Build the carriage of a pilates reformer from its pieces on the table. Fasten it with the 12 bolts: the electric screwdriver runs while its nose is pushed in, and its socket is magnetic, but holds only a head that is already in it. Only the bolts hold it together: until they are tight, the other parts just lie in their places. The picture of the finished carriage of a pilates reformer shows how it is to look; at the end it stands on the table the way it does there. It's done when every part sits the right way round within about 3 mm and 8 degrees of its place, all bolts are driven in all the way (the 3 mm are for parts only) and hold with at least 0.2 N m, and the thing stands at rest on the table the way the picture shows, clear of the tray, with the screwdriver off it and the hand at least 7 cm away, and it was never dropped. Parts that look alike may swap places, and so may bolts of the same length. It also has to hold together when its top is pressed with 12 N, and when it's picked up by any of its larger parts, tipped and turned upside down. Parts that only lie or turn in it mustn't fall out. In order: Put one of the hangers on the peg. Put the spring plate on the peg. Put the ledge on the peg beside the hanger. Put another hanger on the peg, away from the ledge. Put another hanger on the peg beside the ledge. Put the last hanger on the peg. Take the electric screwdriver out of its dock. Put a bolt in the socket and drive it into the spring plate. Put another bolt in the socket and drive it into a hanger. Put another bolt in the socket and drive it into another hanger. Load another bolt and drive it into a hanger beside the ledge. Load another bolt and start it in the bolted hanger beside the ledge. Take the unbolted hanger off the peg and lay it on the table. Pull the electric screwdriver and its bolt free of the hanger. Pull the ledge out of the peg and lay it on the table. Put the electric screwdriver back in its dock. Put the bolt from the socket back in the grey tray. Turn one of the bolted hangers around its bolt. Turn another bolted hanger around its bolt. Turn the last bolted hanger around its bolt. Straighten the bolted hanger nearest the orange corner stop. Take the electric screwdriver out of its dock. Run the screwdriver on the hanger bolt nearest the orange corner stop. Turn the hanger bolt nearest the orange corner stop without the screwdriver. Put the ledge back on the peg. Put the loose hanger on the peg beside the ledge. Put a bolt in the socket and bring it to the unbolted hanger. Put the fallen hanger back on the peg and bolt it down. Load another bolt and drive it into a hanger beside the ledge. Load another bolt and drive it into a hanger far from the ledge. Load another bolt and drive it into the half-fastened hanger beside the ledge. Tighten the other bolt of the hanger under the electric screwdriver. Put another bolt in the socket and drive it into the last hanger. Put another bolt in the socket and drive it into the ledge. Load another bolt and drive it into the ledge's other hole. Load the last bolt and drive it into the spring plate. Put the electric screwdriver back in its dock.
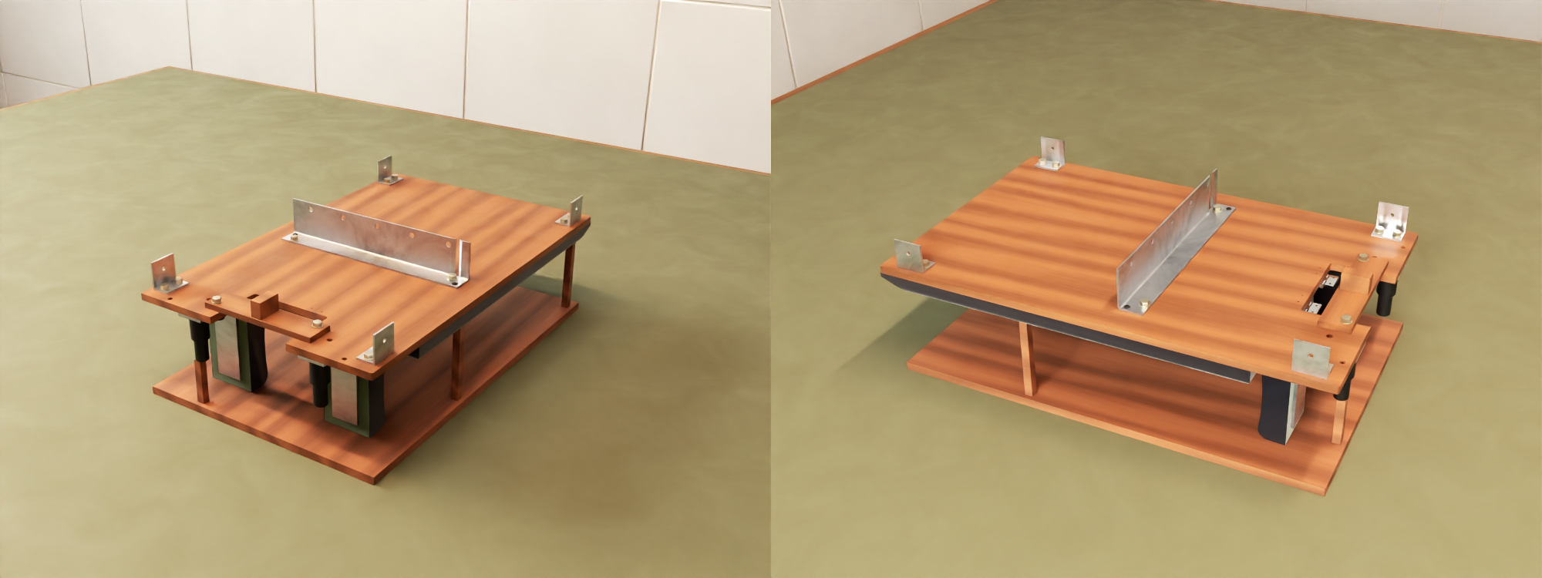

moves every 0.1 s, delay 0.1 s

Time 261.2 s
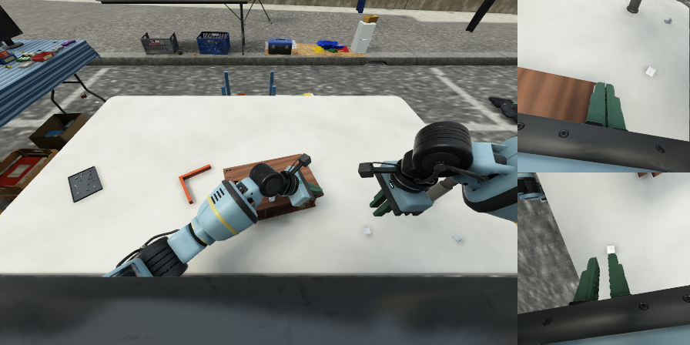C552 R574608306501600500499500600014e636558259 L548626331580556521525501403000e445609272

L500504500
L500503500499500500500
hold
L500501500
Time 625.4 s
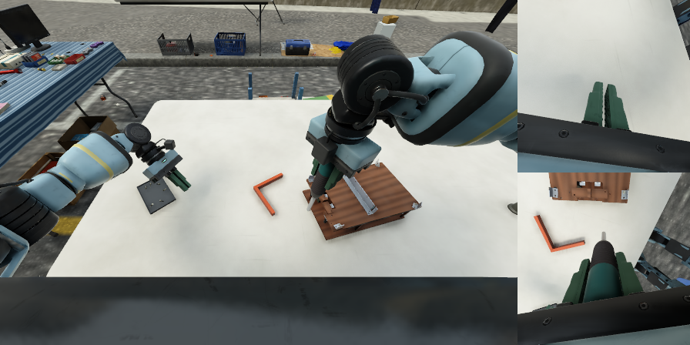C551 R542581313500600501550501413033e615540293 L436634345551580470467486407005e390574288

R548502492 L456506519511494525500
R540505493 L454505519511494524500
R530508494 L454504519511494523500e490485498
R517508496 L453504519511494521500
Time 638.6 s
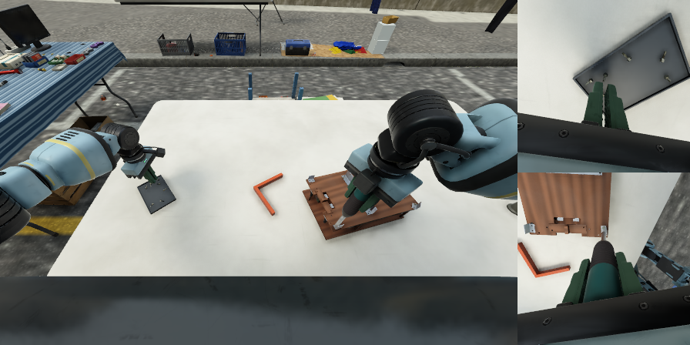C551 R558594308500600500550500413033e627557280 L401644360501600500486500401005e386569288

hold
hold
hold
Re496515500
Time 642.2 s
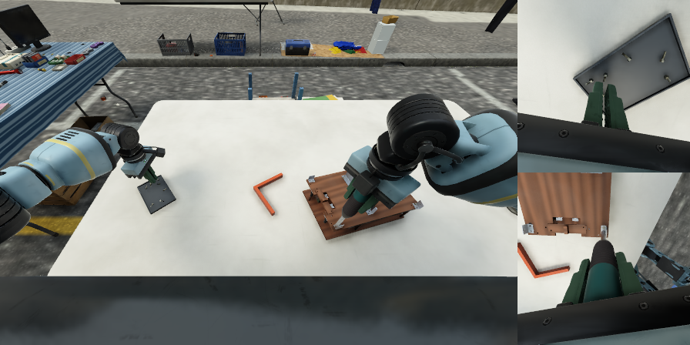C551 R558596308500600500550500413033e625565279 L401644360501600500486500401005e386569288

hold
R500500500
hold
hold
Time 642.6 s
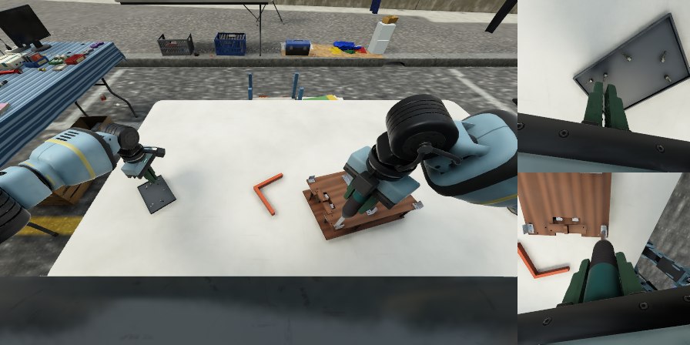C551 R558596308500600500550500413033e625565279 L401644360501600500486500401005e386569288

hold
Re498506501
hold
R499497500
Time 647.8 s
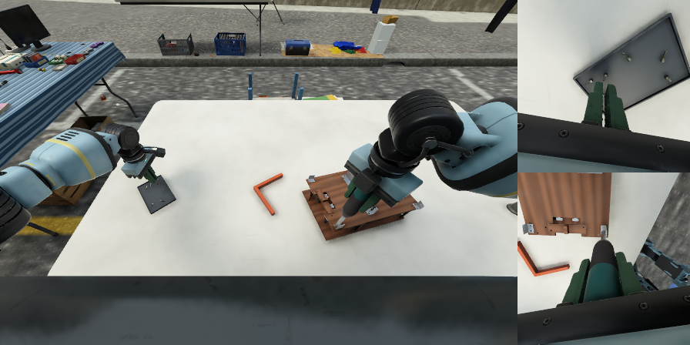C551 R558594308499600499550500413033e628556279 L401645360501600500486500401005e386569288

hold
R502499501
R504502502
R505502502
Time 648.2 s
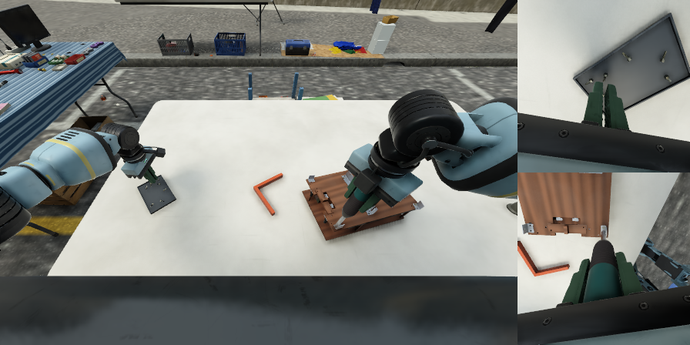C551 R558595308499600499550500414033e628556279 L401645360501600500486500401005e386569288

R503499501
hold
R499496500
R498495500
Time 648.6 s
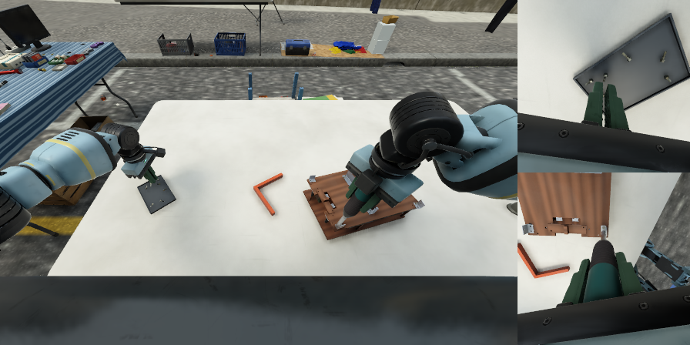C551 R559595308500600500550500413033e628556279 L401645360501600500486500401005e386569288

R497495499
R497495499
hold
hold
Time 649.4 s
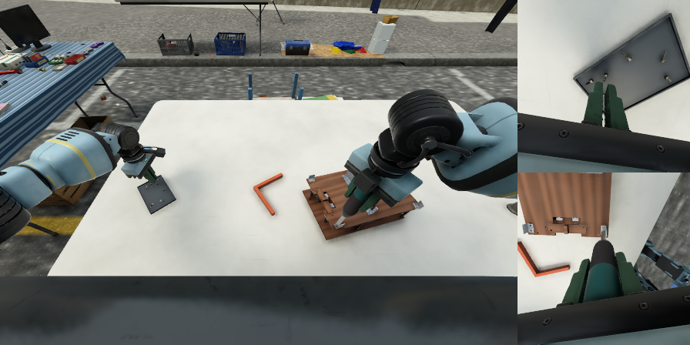C551 R558595308499600499550500413033e627556279 L401644360501600500486500401005e386569288

hold
hold
hold
hold
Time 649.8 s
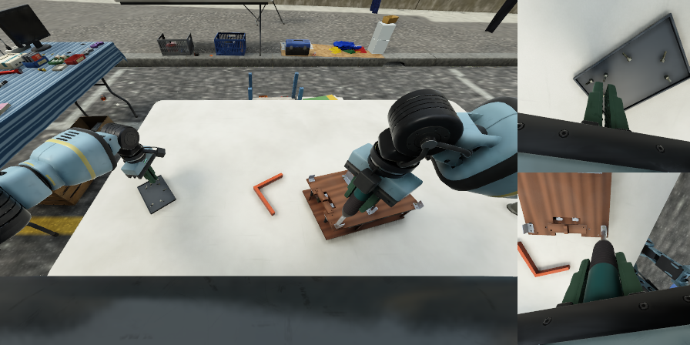C551 R558595308499600499550500413033e627556279 L401645360501600500486500401005e386569288

hold
hold
hold
hold
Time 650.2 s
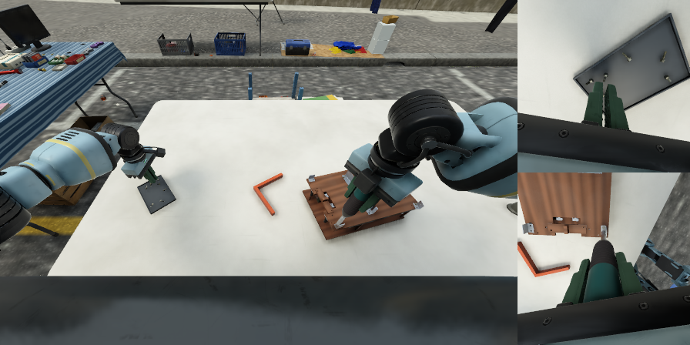C551 R558595308499600499550500413033e627556279 L401645360501600500486500401005e386569288

hold
hold
hold
hold
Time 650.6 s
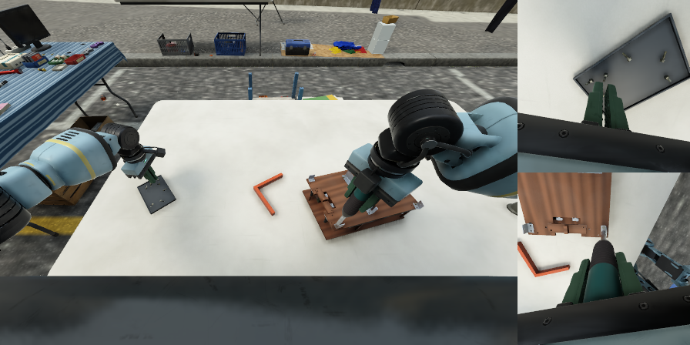C551 R558595308499600499550500413033e627556279 L401645360501600500486500401005e386569288

hold
hold
hold
hold
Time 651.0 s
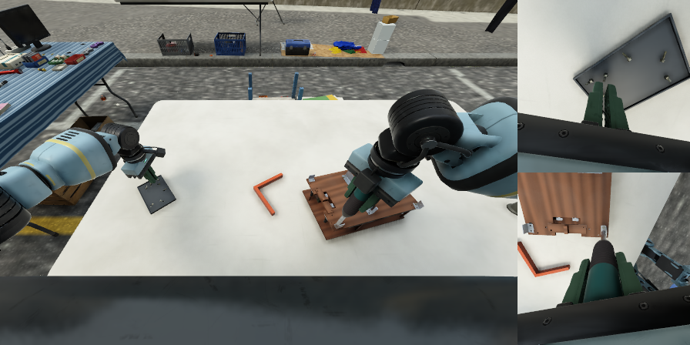C551 R558595308499600499550500413033e628556279 L401645360501600500486500401005e386569288

hold
hold
hold
hold
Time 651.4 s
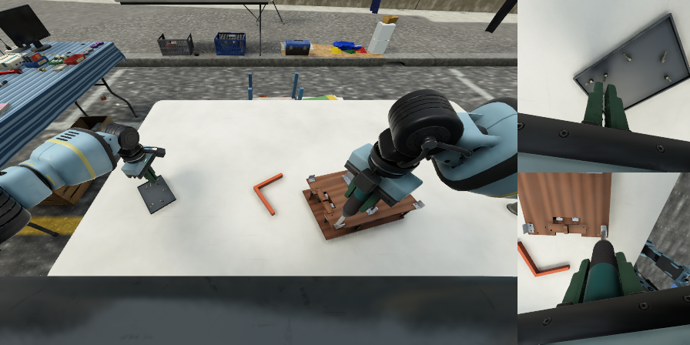C551 R558595308499600499550500413033e628556279 L401645360501600500486500401005e386569288

hold
hold
hold
hold
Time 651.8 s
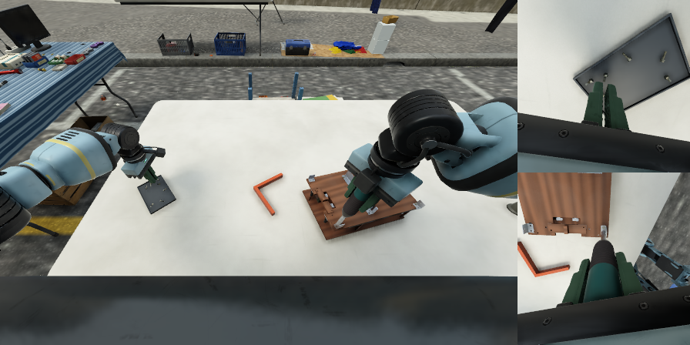C551 R558595308499600499550500413033e627556279 L401645360501600500486500401005e386569288

hold
hold
hold
hold
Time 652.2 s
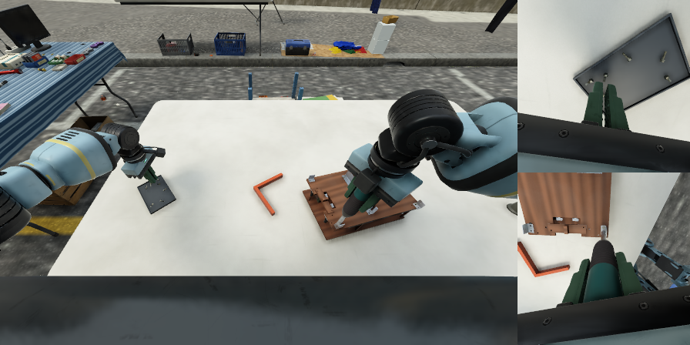C551 R558595308499600499550500413033e627556279 L401645360501600500486500401005e386569288

hold
hold
hold
hold
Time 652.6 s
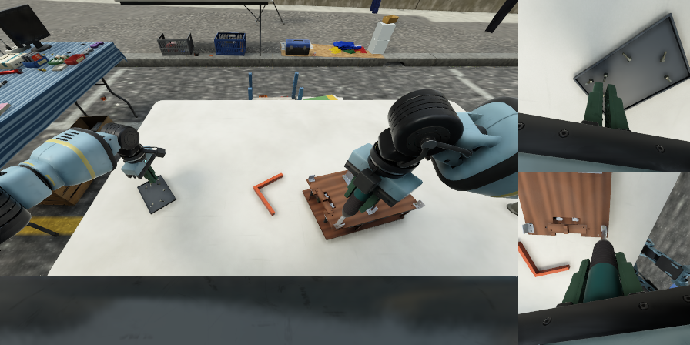C551 R558595308499600499550500413033e627556279 L401645360501600500486500401005e386569288

hold
hold
hold
hold
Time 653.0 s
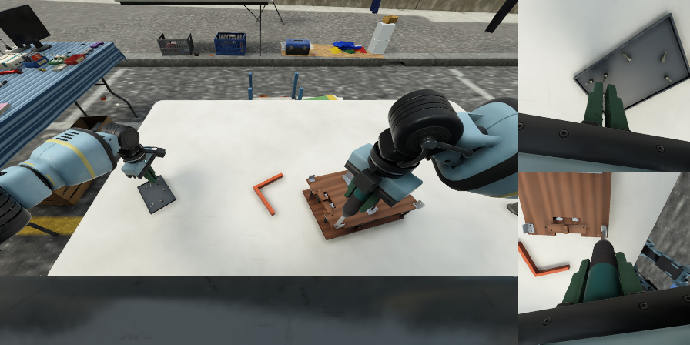C551 R558595308499600499550500413033e628556279 L401645360501600500486500401005e386569288

hold
hold
hold
hold
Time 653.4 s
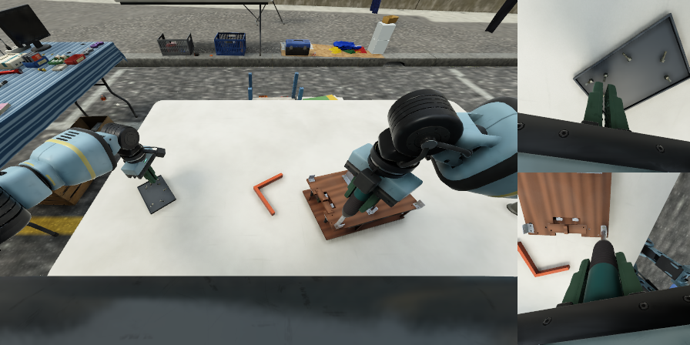C551 R558595308499600499550500413033e627556279 L401645360501600500486500401005e386569288

hold
hold
hold
hold
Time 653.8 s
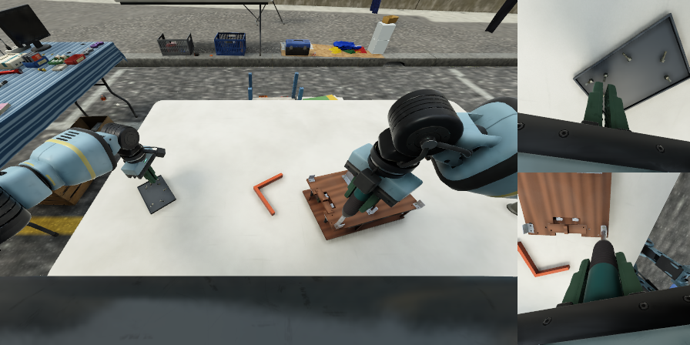C551 R558595308499600499550500413033e628556279 L401645360501600500486500401005e386569288

hold
hold
hold
hold
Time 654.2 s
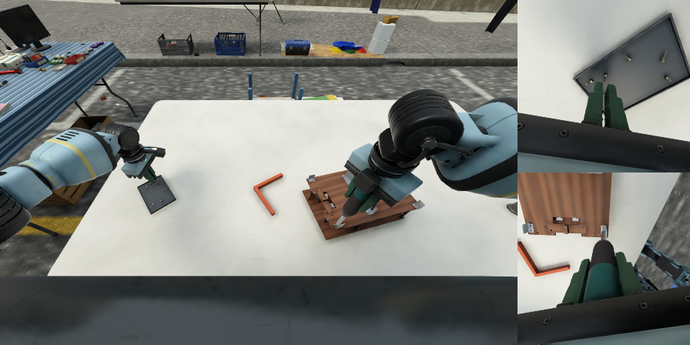C551 R558595308499600499550500413033e627556279 L401645360501600500486500401005e386569288

hold
hold
hold
hold
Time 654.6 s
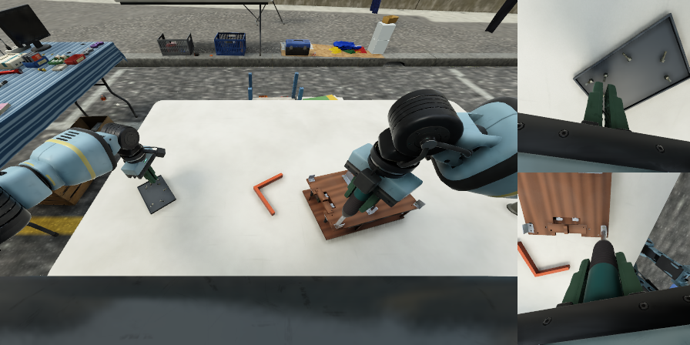C551 R558595308499600499550500413033e628556279 L401645360501600500486500401005e386569288

hold
hold
hold
hold
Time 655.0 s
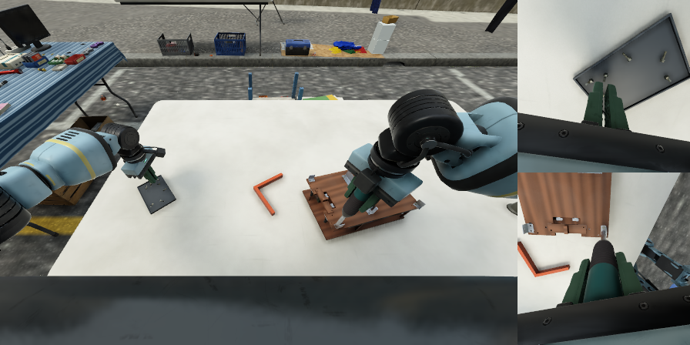C551 R558595308499600499550500413033e627556279 L401645360501600500486500401005e386569288

hold
hold
hold
hold
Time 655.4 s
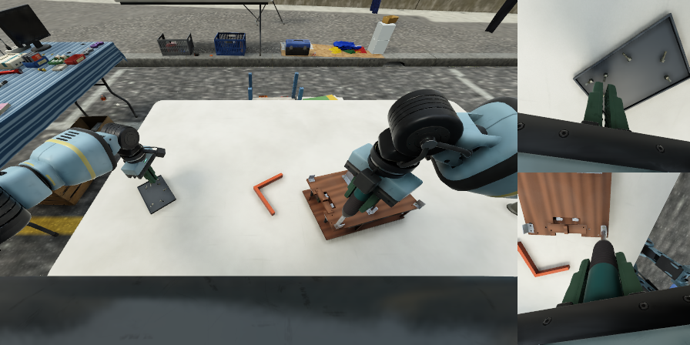C551 R558595308499600499550500413033e627556279 L401645360501600500486500401005e386569288

hold
hold
hold
hold
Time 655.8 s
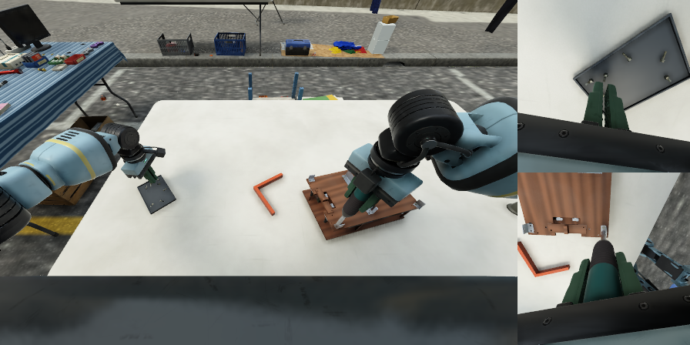C551 R558595308499600499550500413033e628556279 L401645360501600500486500401005e386569288

hold
hold
hold
hold
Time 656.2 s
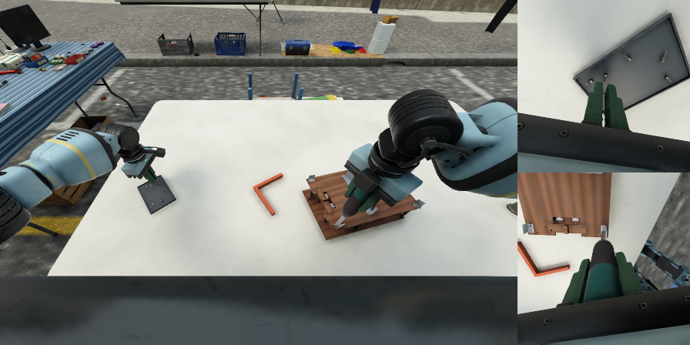C551 R558595308499600499550500413033e628556279 L401645360501600500486500401005e386569288

hold
hold
hold
hold
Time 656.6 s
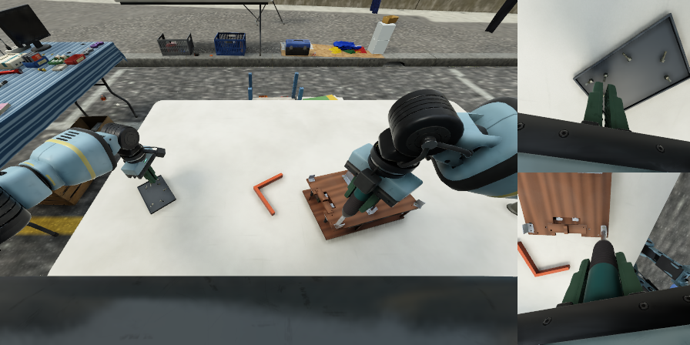C551 R558595308499600499550500413033e627556279 L401645360501600500486500401005e386569288

hold
hold
hold
hold
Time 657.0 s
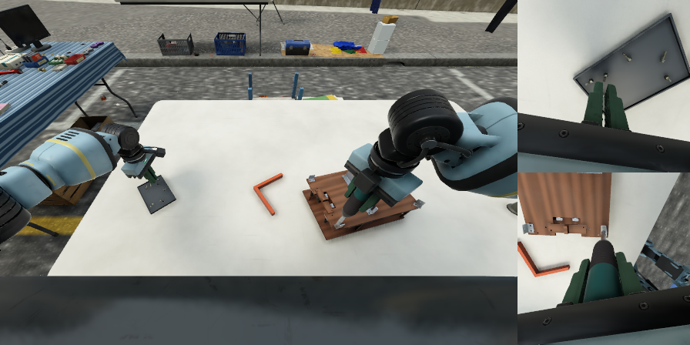C551 R558595308499600499550500413033e627556279 L401645360501600500486500401005e386569288

hold
hold
hold
hold
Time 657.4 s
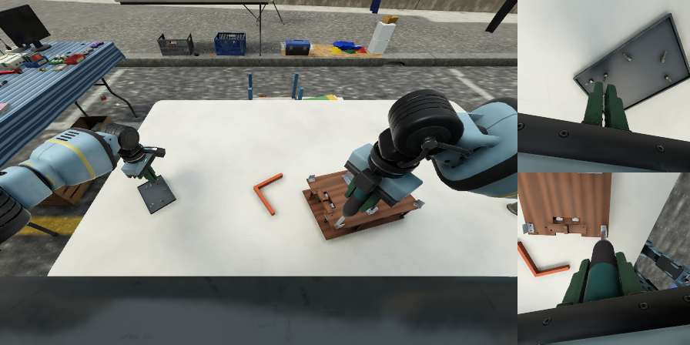C551 R558595308499600499550500413033e627556279 L401645360501600500486500401005e386569288

hold
hold
hold
hold
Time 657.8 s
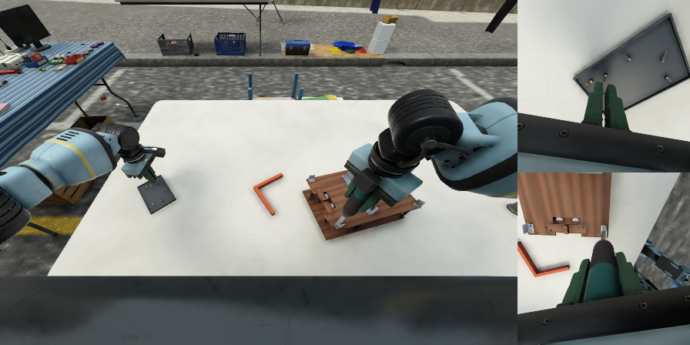C551 R558595308499600499550500413033e627556279 L401645360501600500486500401005e386569288

hold
hold
hold
hold
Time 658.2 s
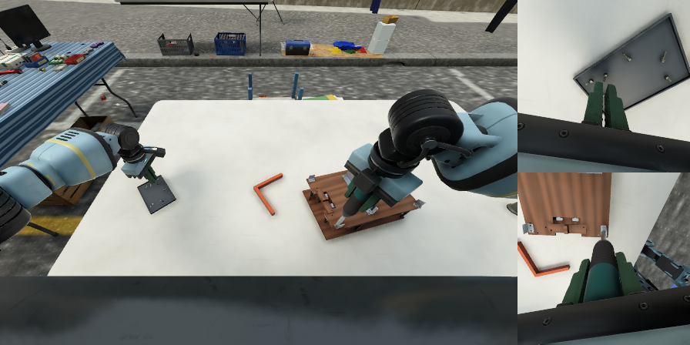C551 R558595308499600499550500413033e628556279 L401645360501600500486500401005e386569288

hold
hold
hold
hold
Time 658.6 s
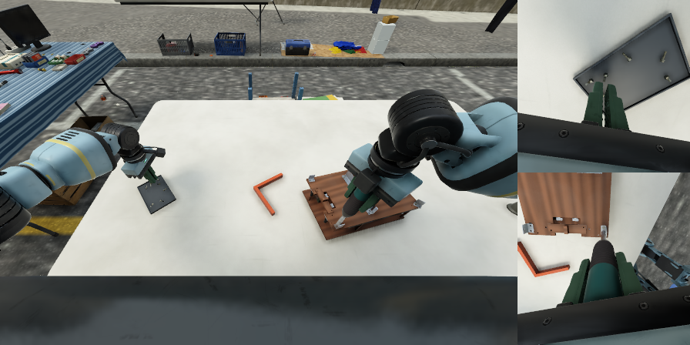C551 R558595308499600499550500413033e627556279 L401645360501600500486500401005e386569288

hold
hold
hold
hold
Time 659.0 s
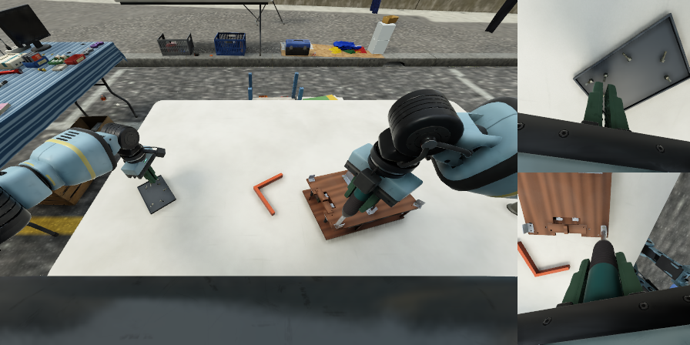C551 R558595308499600499550500413033e628556279 L401645360501600500486500401005e386569288

hold
hold
hold
hold
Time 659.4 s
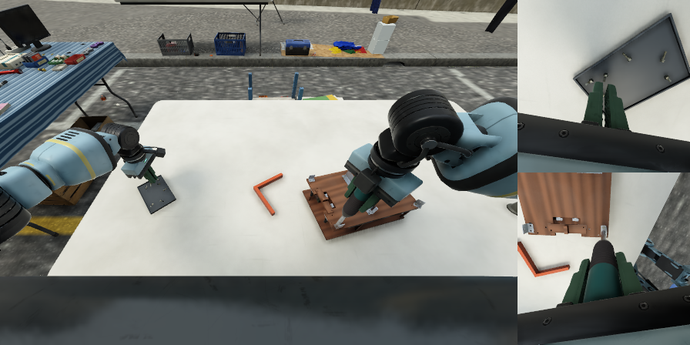C551 R558595308499600499550500413033e627556279 L401645360501600500486500401005e386569288

hold
hold
hold
hold
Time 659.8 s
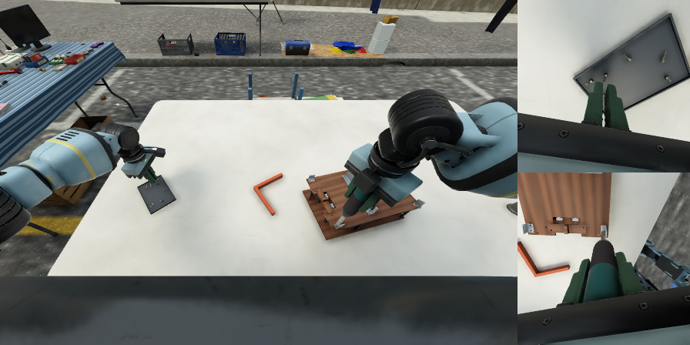C551 R558595308499600499550500413033e627556279 L401645360501600500486500401005e386569288

hold
hold
hold
hold
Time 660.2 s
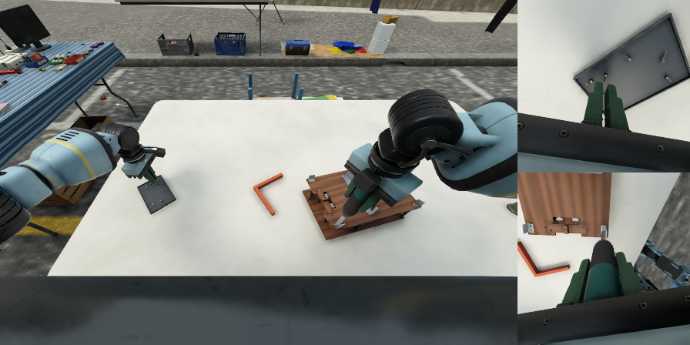C551 R558595308499600499550500413033e628556279 L401645360501600500486500401005e386569288

hold
hold
hold
hold
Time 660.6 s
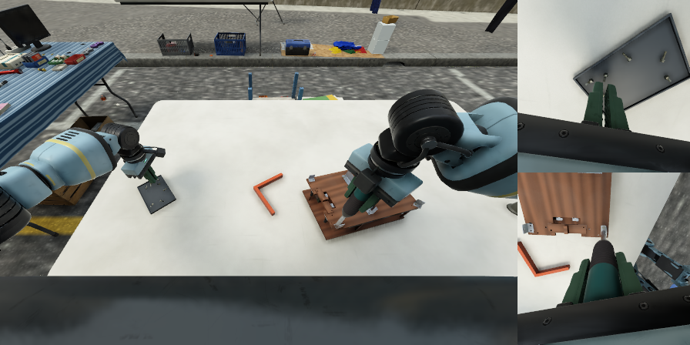C551 R558595308499600499550500413033e628556279 L401645360501600500486500401005e386569288

hold
hold
hold
hold
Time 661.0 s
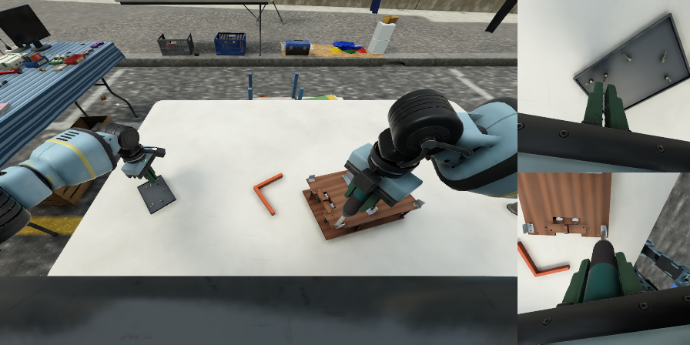C551 R558595308499600499550500413033e627556279 L401645360501600500486500401005e386569288

hold
hold
hold
hold
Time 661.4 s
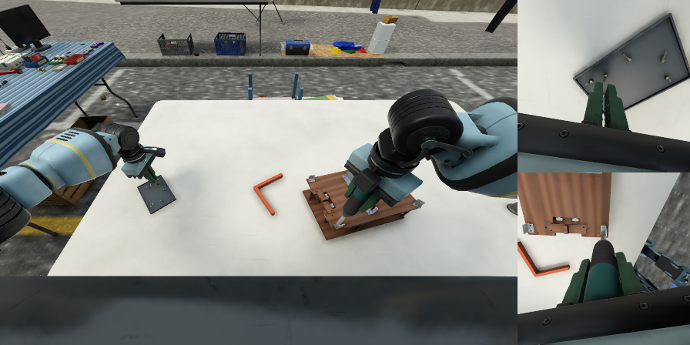C551 R558595308499600499550500413033e628556279 L401645360501600500486500401005e386569288

hold
hold
hold
hold
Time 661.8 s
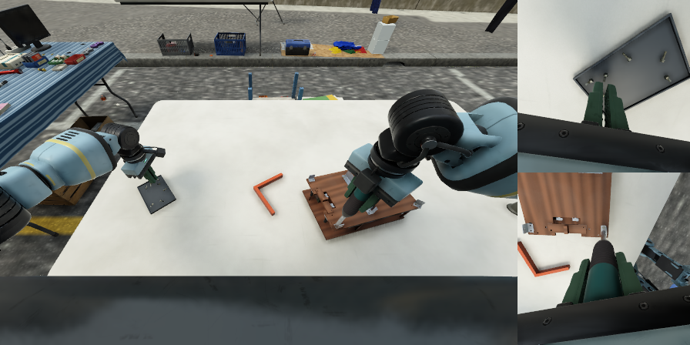C551 R558595308499600499550500413033e628556279 L401645360501600500486500401005e386569288

hold
hold
hold
hold
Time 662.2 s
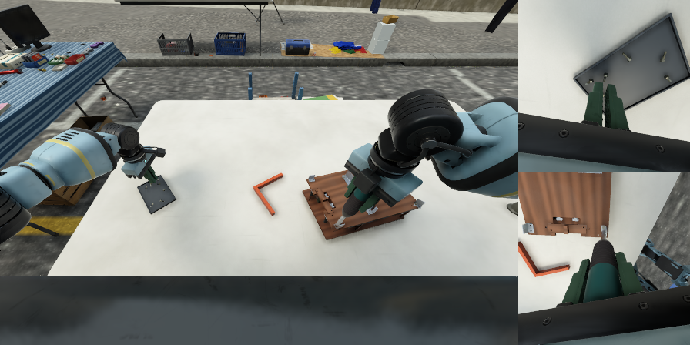C551 R558595308499600499550500413033e627556279 L401645360501600500486500401005e386569288

hold
hold
hold
hold
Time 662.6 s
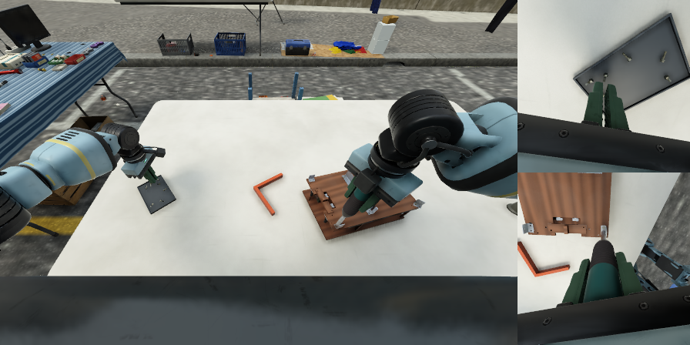C551 R558595308499600499550500413033e628556279 L401645360501600500486500401005e386569288

hold
hold
hold
hold
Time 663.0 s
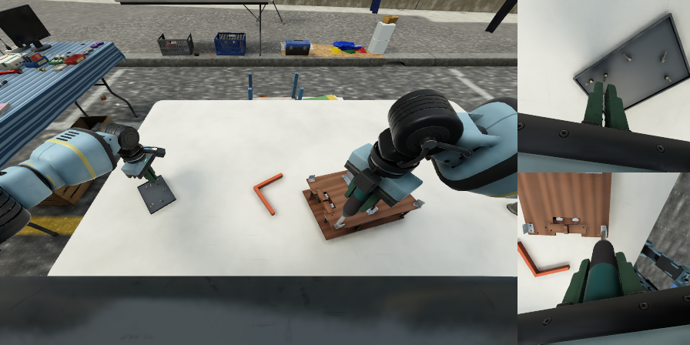C551 R558595308499600499550500413033e627556279 L401645360501600500486500401005e386569288

hold
hold
hold
hold
